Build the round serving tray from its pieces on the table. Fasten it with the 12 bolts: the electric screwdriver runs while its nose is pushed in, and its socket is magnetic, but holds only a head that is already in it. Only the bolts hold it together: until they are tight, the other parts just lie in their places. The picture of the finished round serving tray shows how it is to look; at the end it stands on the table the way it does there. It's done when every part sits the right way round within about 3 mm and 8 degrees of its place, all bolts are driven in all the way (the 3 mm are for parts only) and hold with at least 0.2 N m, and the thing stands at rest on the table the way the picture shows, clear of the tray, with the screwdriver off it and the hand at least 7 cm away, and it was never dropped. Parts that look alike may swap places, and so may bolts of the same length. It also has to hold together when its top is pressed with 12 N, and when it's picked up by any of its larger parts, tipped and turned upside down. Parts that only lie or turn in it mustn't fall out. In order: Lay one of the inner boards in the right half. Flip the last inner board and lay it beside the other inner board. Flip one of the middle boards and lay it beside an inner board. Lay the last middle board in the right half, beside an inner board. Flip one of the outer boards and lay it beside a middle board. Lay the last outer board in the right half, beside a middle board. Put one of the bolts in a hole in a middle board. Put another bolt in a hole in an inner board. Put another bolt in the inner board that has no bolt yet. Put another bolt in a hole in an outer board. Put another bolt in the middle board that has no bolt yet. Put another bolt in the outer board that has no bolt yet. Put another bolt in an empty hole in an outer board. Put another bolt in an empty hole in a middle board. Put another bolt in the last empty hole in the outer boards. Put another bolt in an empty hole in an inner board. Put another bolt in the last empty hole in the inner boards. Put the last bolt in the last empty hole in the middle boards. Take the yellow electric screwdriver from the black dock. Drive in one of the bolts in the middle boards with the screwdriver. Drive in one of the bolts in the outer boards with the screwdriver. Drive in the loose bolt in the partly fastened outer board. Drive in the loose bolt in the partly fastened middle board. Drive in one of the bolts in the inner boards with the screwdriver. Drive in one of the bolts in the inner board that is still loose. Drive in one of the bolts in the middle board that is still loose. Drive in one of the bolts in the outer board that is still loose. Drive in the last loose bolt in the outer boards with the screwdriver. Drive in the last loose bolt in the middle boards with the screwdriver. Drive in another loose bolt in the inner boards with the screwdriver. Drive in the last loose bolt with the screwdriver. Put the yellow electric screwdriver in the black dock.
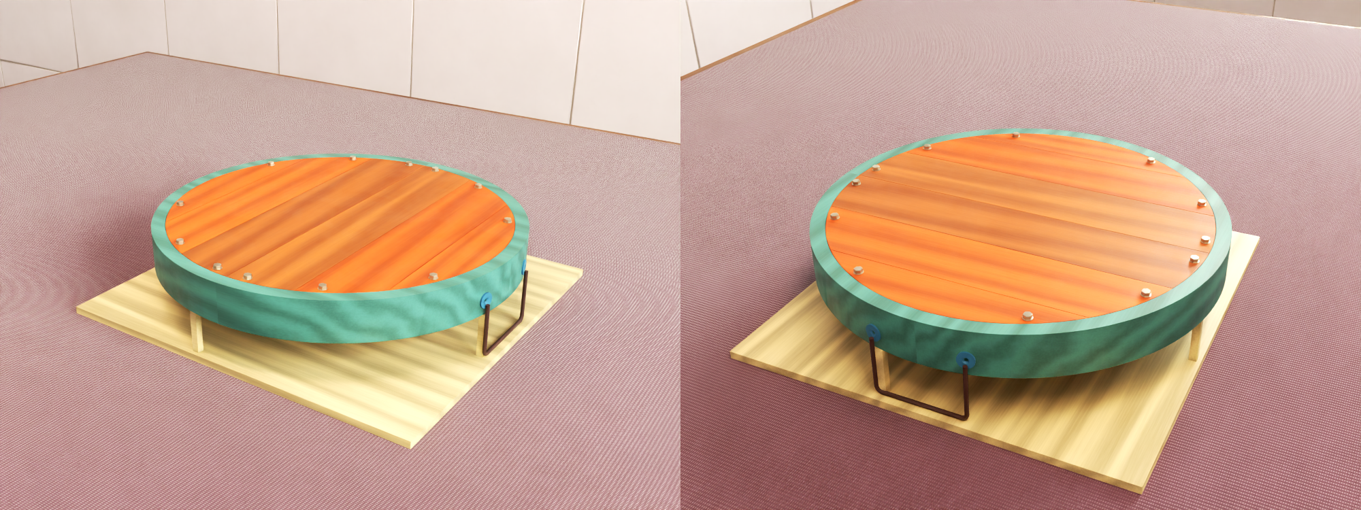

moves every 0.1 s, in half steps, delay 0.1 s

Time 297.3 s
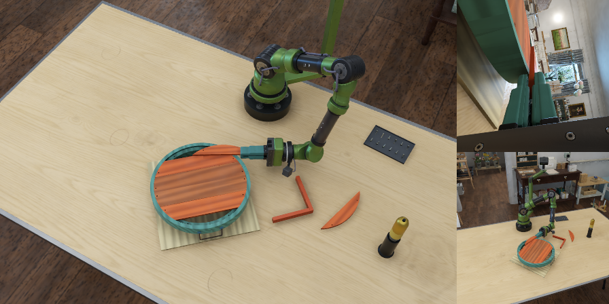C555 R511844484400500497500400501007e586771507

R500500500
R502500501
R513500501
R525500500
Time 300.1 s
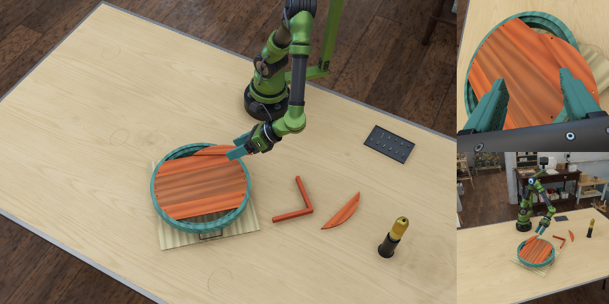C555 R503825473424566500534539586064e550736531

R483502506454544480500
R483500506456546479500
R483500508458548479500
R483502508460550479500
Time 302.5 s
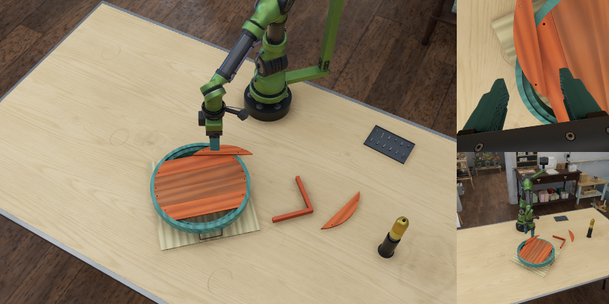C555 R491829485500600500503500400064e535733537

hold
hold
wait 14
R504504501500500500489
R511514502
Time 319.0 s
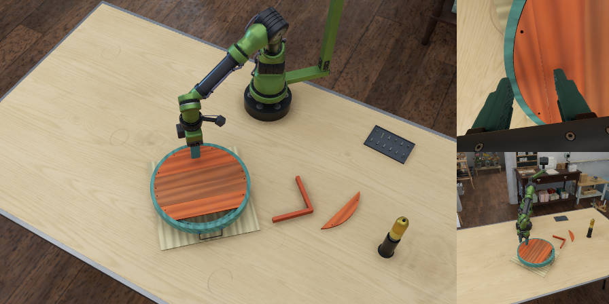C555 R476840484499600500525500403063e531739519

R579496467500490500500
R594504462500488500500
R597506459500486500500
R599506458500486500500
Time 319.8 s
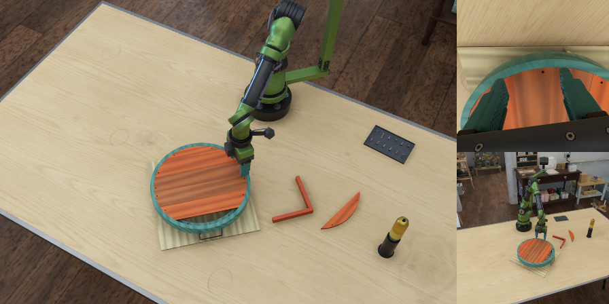C555 R513840469499600500541500409064e543737524

R603504456500486498500
R603504457500486498500
R599504458500486500500
R597506457500488500500
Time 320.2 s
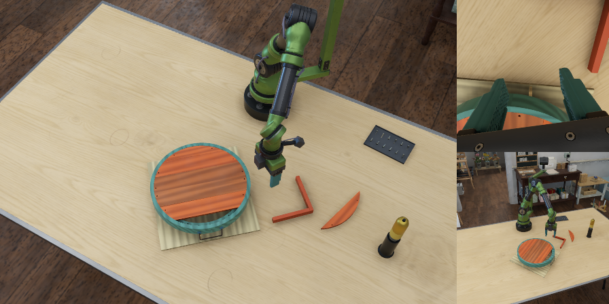C555 R535841460499600500551500414064e550739522

R598506454500488498500
R598506454500486498500
R598506454500486500500
R598506454500486500500
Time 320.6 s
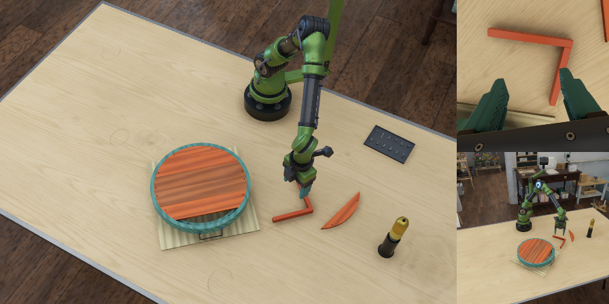C555 R558843449499600500560501420064e561746516

R599506456500486498500
R599506456498486499500
R597508459498486499500
R584508464500488500500
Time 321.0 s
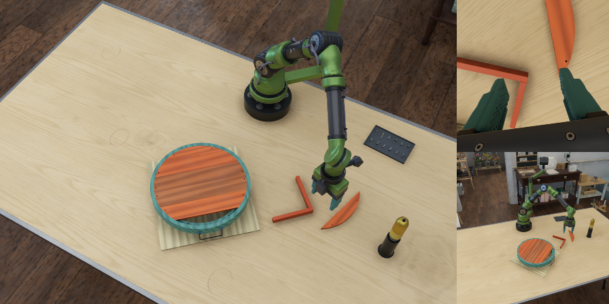C555 R577844441499600500567500425064e568752511

R563508473500492500500
R537514483
R515520492498498499500
R503516497
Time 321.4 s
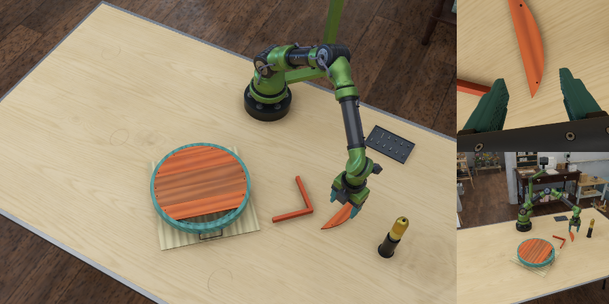C555 R589846436499600500570501429064e573759507

hold
hold
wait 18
R500500500500500500489
R503508503
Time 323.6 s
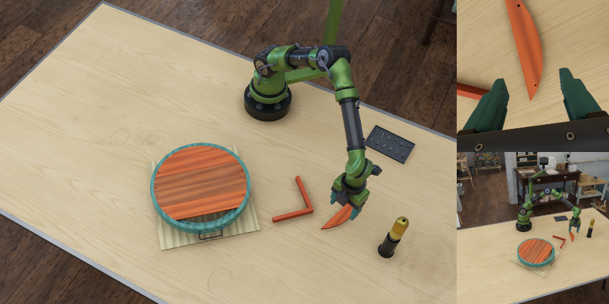C555 R589848436500600499571500429064e574760506

R506518507
R513538513
R519554520
R517552519
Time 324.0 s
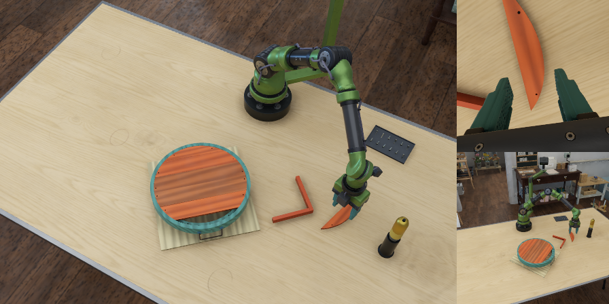C555 R591853438500600500571500429053e575761506

R511540512
R505530505
R502522501
R500512500
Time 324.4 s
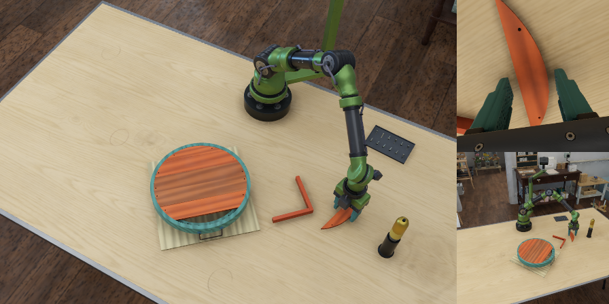C555 R593862440500600499571500429053e578764505

hold
hold
R500500500502500500470
hold
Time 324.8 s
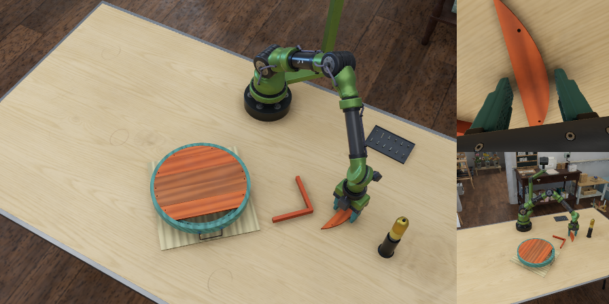C555 R593863440500600499571500429053e578764505

R500500500500500500500
hold
hold
hold
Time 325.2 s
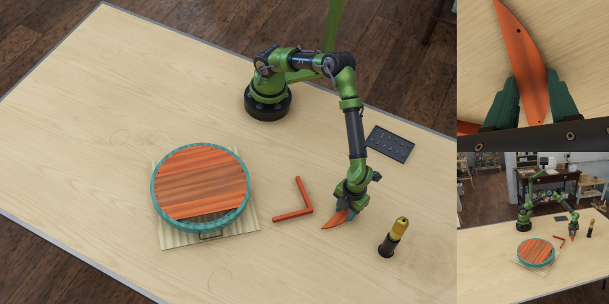C555 R593863440500600500571500429036e578764505

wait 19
R500492500
R500480500
R489468498500502500500
R472462496500504500500
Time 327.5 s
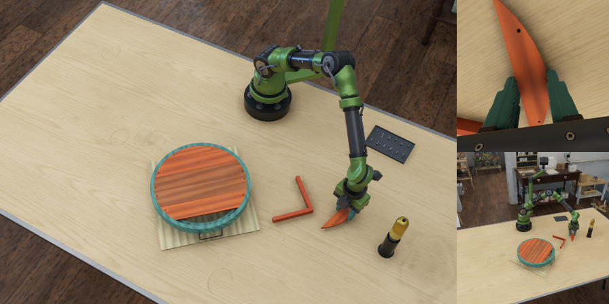C555 R593860440500600500570500429035e577763506

R446462496500508498500
R421468494500512498500e471470507
R404472494498516499500
R398476495498516500500
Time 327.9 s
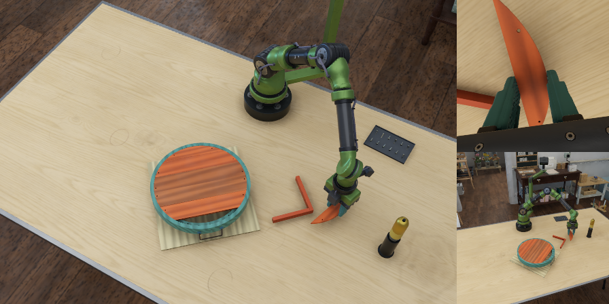C555 R580852439501600499565498424035e570756507

R396474494500516500500
R398472493500516498500
R400470493500516498500
R398470493500516500500
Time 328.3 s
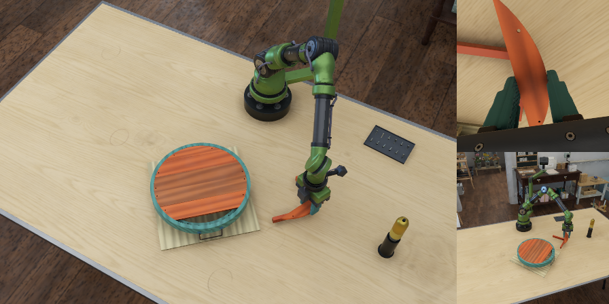C555 R561847438502600498557497418035e563753507

R398470493500516500500
R398474495498516499500
R396480494498516499500
R395486492498516499500
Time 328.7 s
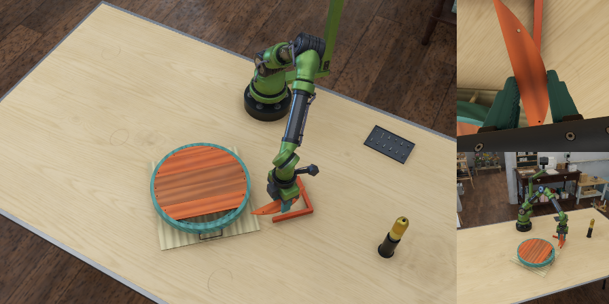C555 R539841436503600497547496412035e554750506

R395490490498516500500
R393492492498518500500
R393494492498518499500
R395496492498516499500
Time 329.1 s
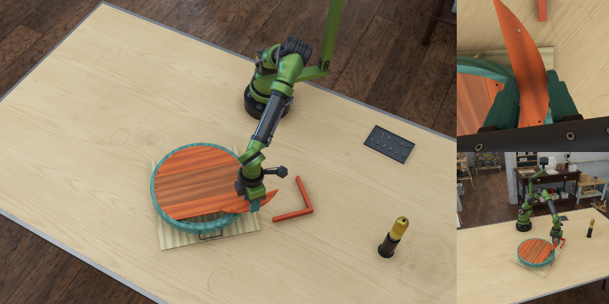C555 R513839434503600495534494406035e543752500

R407496491498514500500
R424498493500512500500
R447498494500508500500
R470500497
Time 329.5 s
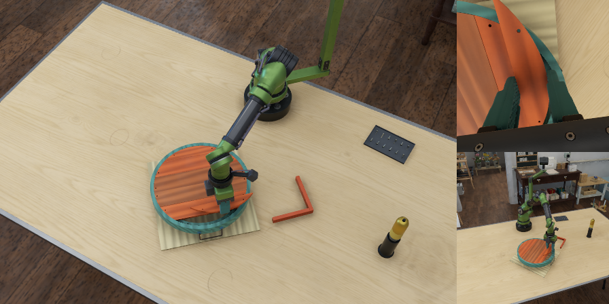C555 R497838433503600494525494403035e536755496

R487500499498502500500
R494500501
R496500501
R496500501
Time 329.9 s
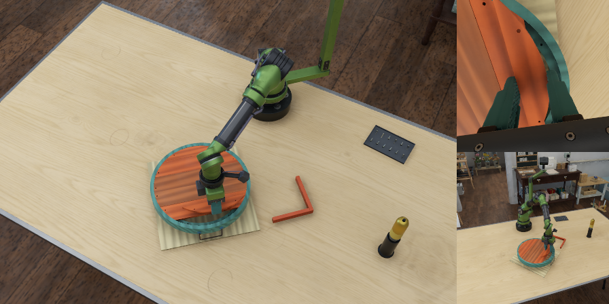C555 R492838432503600493523493403035e534756496

hold
R498500500
hold
hold
hold
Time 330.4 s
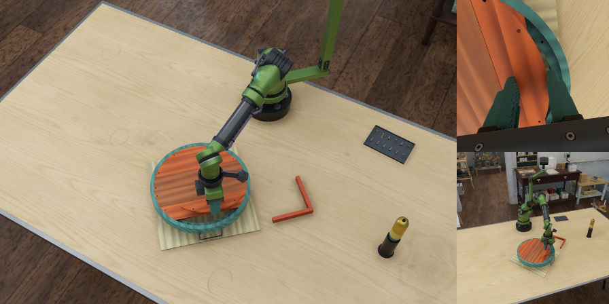C555 R492838432503600493523493403035e533756495

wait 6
R500502498
R495506489
R489510478
R484514469
R482516467
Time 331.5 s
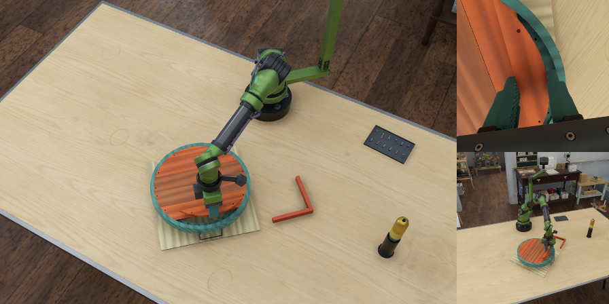C555 R490839429503600494523493403035e532758493

R488518476
R493516487
R497512497
R496508501
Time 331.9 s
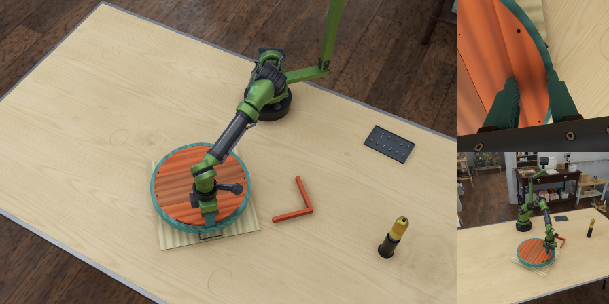C555 R488843425503600493523493403035e529764489

R497504503
R497502503
R497500503
R496500501502500500500
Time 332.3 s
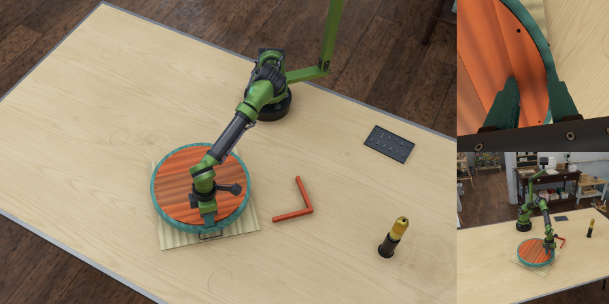C555 R487844425503600493523493403035e529764489

R498502500505500503500
R499504502505500505500
R500504502505500505500
R500504500507500503500
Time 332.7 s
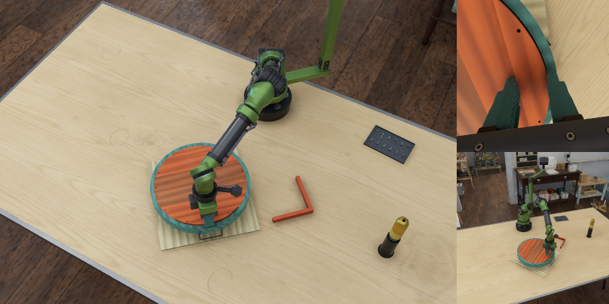C555 R487844425501600496523495403035e529765488

R500504500507500503500
R500504500505500503500
R500502502502500501500
hold
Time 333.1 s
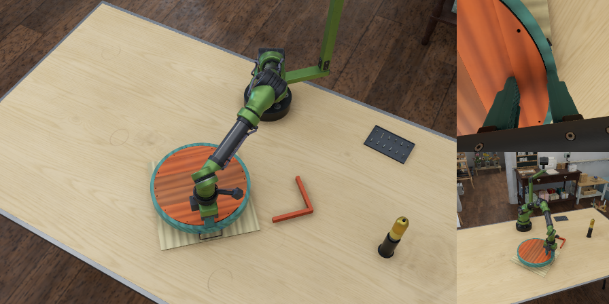C555 R487845425500600500523500403035e530767487

hold
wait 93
R500502500502500500515
hold
hold
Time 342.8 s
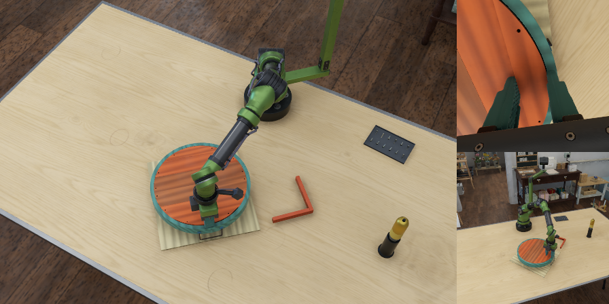C555 R487845425500600500523500403035e530767487

hold
hold
hold
R502498500
R502486500
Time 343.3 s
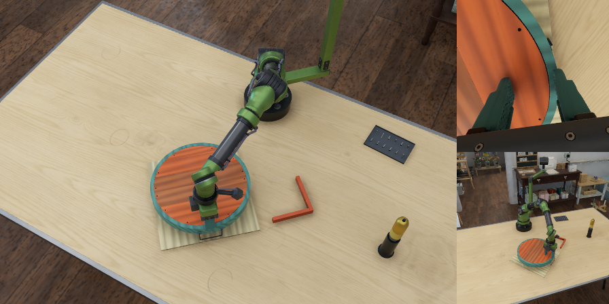C555 R487845425500600500523500403050e529767487

R506472501498500500461
R517466504498498500500
R536472512498496500500
R561484523500494500500e547464526
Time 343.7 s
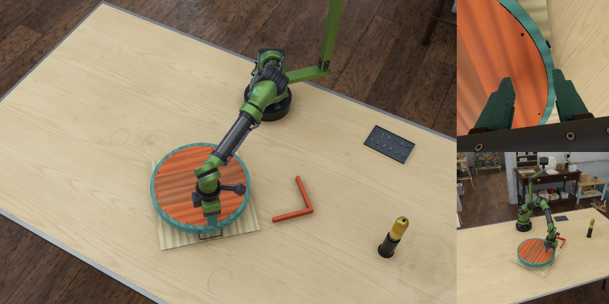C555 R491839426499600499525499403033e532762490

R583492530500492500500
R595498535502490500500
R595498539502490500500
R598498541500490500500
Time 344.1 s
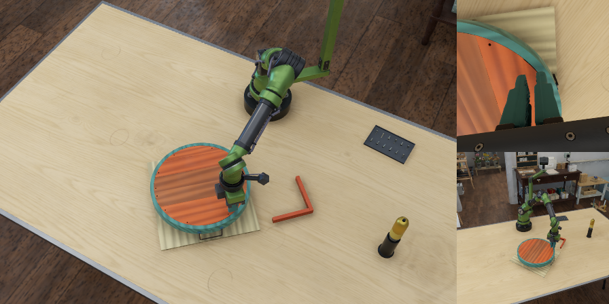C555 R510838434499600499531499405011e544754498

R599496545500490500500
R597496547502490500500
R593496548502488500500
R590496551502488500500
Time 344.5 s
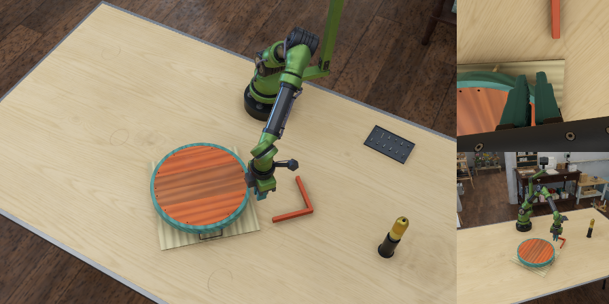C555 R530837444499600499539499408011e552746511

R588496551502488500500
R586494554500488500500
R585496556500486500500
R587496558502486500500
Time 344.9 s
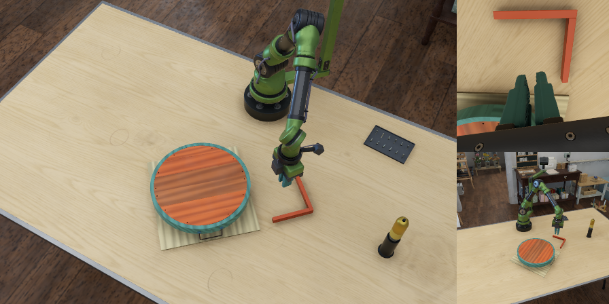C555 R547836454499600499546499411011e555741520

R589498557502486500500
R589498557500486500500
R591496555500484498500
R591496555501484498500
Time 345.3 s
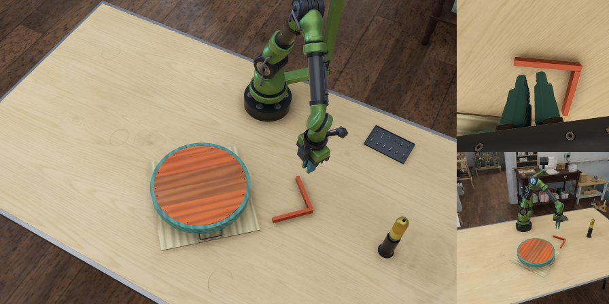C555 R565836466499600499555500416011e555737531

R594496552502484500500
R596496550502484500500e520500524
R599494545500484500500
R600496540500484500500
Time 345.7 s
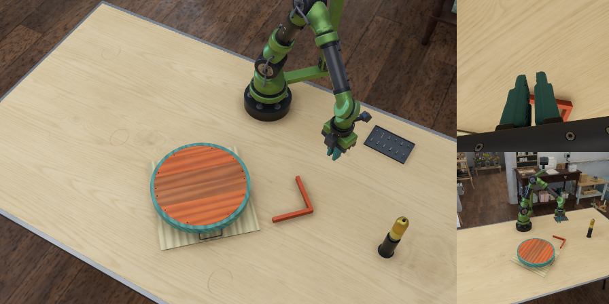C555 R586835477500600500565500424011e557736537

R599496538502484500500e525508500
R597496537502486500500
R595496537500486498500e523510495
R596496543500486498500
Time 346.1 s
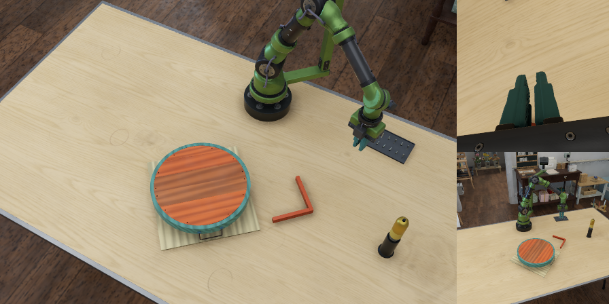C555 R607834486499600500573500431011e563738538

R591496548500486500500e525512494
R589498557500486500500e523512493
R583498559500488498500
R576496560501488498500e522512499
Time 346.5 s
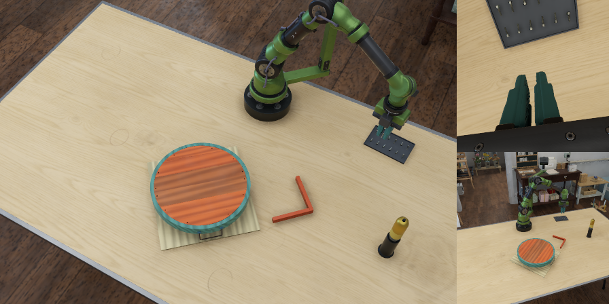C555 R626833497499600500579500439011e568741537

R562496553502490500500
R542496538500494500500
R524498523500496498500
hold
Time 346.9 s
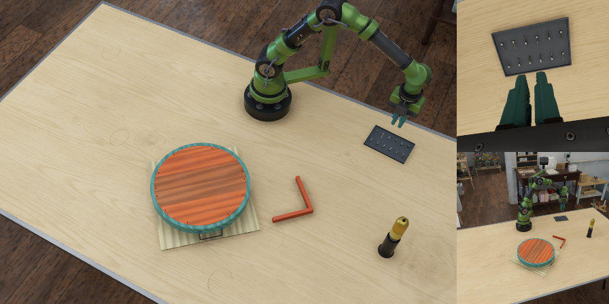C555 R637832507500600500583500444011e573743538

R502500501
hold
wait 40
R500502500
R502510500
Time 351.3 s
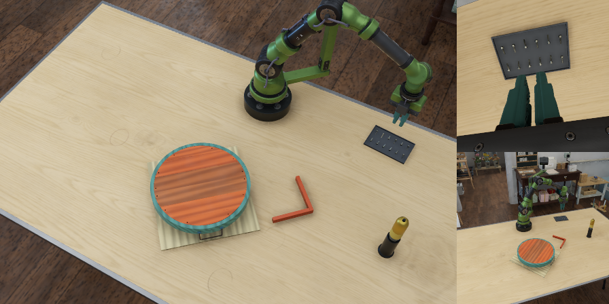C555 R638832507500600500583500445011e573743538

R504526501
R508544500
R513556501
R513562501500502500500
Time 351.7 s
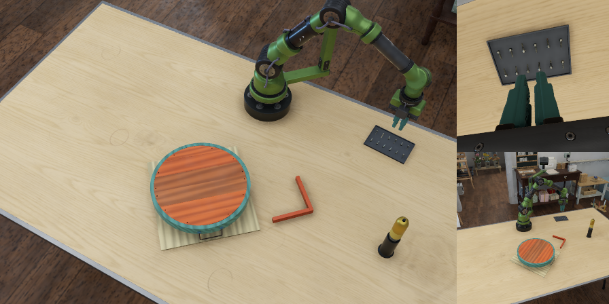C555 R640841507500600500583500445011e578746537

R512556499
R508540498
R504522499
hold
